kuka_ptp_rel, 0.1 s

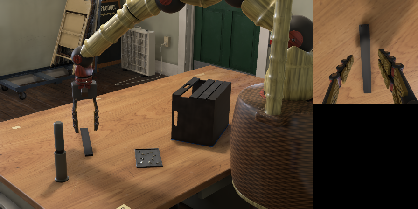R joints -25 53 34 43 0 49 57, 712 321 94, 0 0 -100, 52 85 0, 60. Torso joints 339. Base. Camera -644 1264 778, 67 -66 -34, -70 -72 1

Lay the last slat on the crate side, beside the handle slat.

PTP_REL {A1 -0.04, A2 0.46, A3 0.01, A4 -0.18, A5 0.01, A6 -0.30, A7 0.03}
